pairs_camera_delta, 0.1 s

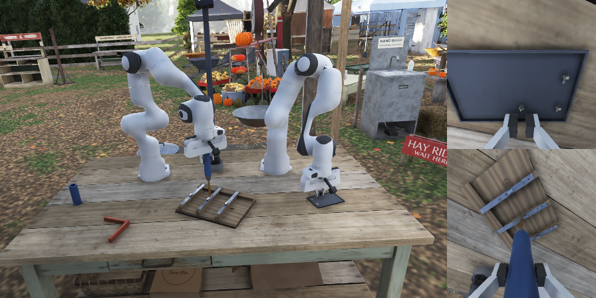R -75 46 1364, 5 92 38, -86 24 -46, 32. L 465 215 1458, 5 93 38, -95 16 -27, 9. Camera 798, -5 -92 -38

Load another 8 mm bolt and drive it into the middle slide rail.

R: position x=+0 y=+4 z=+2 grip=-32 | L: position x=+1 y=+4 z=+2 grip=+1
